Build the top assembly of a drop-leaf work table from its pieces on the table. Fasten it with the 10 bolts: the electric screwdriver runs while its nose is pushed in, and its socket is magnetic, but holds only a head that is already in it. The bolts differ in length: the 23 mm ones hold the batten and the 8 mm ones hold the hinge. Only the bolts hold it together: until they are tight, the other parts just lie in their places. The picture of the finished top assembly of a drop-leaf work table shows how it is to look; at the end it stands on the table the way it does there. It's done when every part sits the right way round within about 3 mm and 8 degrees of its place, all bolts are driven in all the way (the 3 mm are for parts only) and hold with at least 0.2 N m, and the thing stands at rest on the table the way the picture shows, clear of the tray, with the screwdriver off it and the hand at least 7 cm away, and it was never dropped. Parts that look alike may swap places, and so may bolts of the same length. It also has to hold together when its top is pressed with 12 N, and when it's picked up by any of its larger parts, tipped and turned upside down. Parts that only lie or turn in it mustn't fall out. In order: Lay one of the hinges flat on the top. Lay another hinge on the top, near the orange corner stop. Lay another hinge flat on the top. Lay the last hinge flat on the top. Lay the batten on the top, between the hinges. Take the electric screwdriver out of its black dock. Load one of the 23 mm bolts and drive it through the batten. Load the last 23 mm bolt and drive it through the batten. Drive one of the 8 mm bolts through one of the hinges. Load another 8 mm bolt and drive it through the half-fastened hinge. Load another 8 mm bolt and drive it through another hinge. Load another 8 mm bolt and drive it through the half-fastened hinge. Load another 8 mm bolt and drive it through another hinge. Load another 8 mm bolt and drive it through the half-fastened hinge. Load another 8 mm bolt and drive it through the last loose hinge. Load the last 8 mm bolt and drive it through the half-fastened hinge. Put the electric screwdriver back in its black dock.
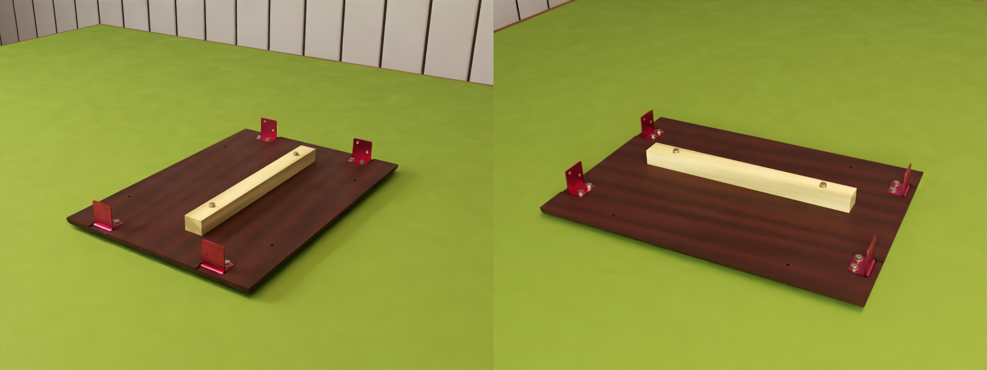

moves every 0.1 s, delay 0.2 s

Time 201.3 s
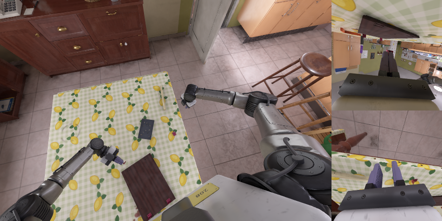C568 R536695333501600504554503416026e603621302 L435696239575545452554499584000e387619204

R495501490500474500500 L499500491511520510500
R494501490500473500500 L499500491512522511500
R494501491500472500500 L498500492513522510500
R495501491500472500500 L498500493514522508500
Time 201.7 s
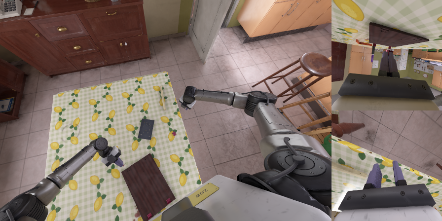C568 R535696330500600504578503438030e603620303 L434696235555560442573498568000e384615205

R495501490500472500500e498495505 L498500493515522507500e494489502
R495500490500473500500 L499500493515522506500
R495500491500473500505 L500499494516522505500
R495500490500472500500 L500499494516522503500
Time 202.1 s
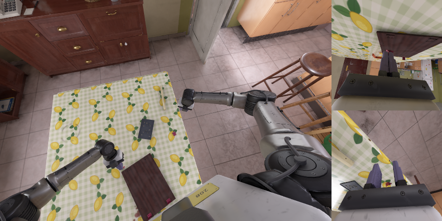C568 R533696326498600504597503476030e602619304 L432697232526579444592498539000e382611206

R495500489500472500503 L500499494516522502500
R495500489499473500500 L500498494516522501500
R495500489499473500500 L501498495516522499500
R495500489500472500500 L502498495516522498500
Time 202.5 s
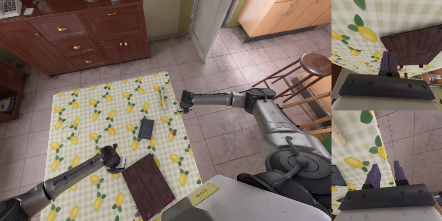C568 R532696323497600504598503519035e601618306 L431697230504592460600498506000e379608203

R494500490500472500500e495496506 L502498495516522496500
R494500491500473500500 L503499495516522495500e493491481
R494500491500473500500 L503500496515521494500
R495500490500472500500 L503502499514521492500
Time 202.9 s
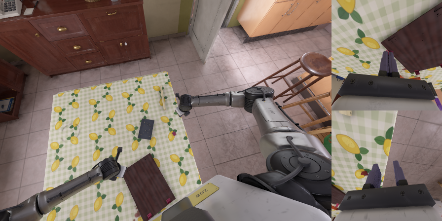C568 R530696320496600501582503557033e599617307 L431697228498599484596498471000e377605196

R495500490500472500503 L503504500513521491500
R494500490500473500500 L502506501513521491500
R494501489500473500504 L502508502512521490500
R494501489500472500500 L502508501510519489500
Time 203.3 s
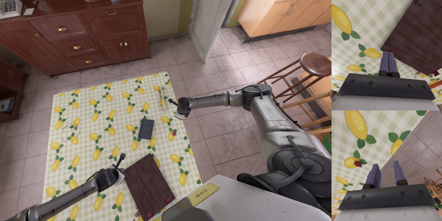C568 R527697317496600500551502586033e597616309 L433698228507600505581497441000e374602188

R495500490500472500505 L501508501509516491500
R495501490500473500500 L501507501506511493500
R495501490500473500500e491496507 L501506500503507496500
R495500490500472500500 L500504500502503498500
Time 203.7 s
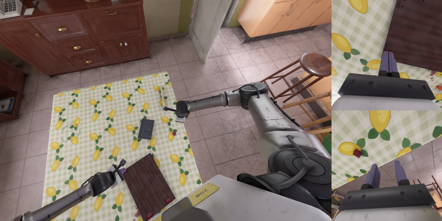C568 R523697314496600498510502599038e594615310 L434702229525595517560498420000e373600185

R495499490500472500500
R495500489500473500505 L500500500500500500500
R495500490500473500503
R495500490500472500500
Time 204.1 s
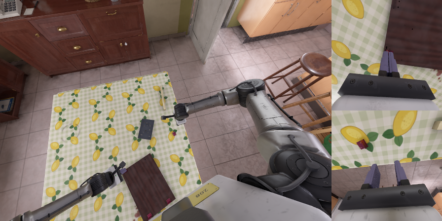C568 R520697310497600497468502595038e591613313 L434703229530594518555499416000e373600186

R495500490500472500500
R494500490500473500500
R495501490500473499500
R495500491500472500500
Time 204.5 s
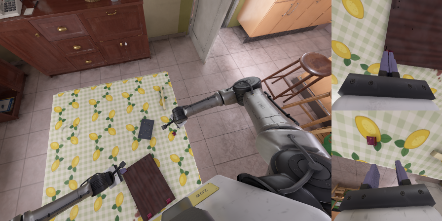C568 R516697305499600496432502573041e587612315 L434703229530594518555499416000e373600186

R494500490500472500503e486494506
R494500490500473500500
R494500490500473500504
R495501490500472500500
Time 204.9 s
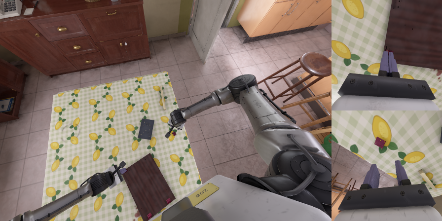C568 R513697300501600497408502538041e582611317 L434703229530594518555499416000e373600186

R496502492500472500500
R497505494500473500500
R498508496500473500500
R498511498500476500500
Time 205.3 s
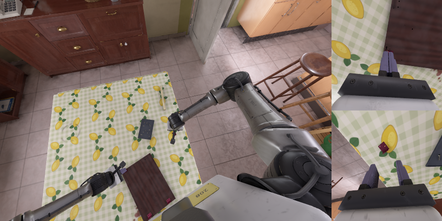C568 R509698295502600497400502497045e576609319 L434704229530594518555499416000e373600186

R499514500500481500503
R500515500500487500500
R501513499500493500500
R500508499
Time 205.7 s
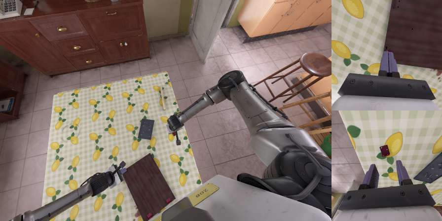C568 R508702293503600498408502461045e571609319 L434703229530594518555499416000e373600186

hold
hold
hold
hold
